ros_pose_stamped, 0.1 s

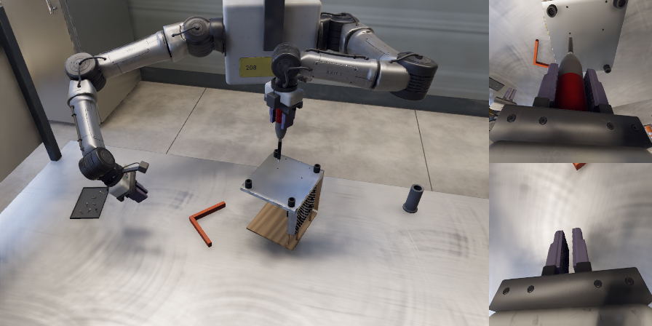R 411 -428 124, -10 53 -84, 99 10 -5, 10. L 386 -2 364, 1 -1 -100, 79 61 0, 34. Base. Camera 1281 -154 960, -77 4 -64, 6 100 -1
right_pose: {position: {x: 0.4107, y: -0.4283, z: 0.1237}, orientation: {x: -0.650, y: -0.705, z: -0.170, w: 0.226}}
right_gripper: {position: 0.0096}
left_pose: {position: {x: 0.3858, y: -0.0017, z: 0.3641}, orientation: {x: 0.443, y: 0.896, z: -0.002, w: 0.005}}
left_gripper: {position: 0.0337}
base: {forward: 0.0000, left: 0.0000, turn_left: 0.000}

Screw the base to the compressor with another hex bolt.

right_pose: {position: {x: 0.3888, y: -0.4740, z: 0.1091}, orientation: {x: -0.669, y: -0.711, z: -0.132, w: 0.173}}
right_gripper: {position: 0.0136}
left_pose: {position: {x: 0.3854, y: -0.0018, z: 0.3528}, orientation: {x: 0.443, y: 0.896, z: -0.002, w: 0.004}}
left_gripper: {position: 0.0000}
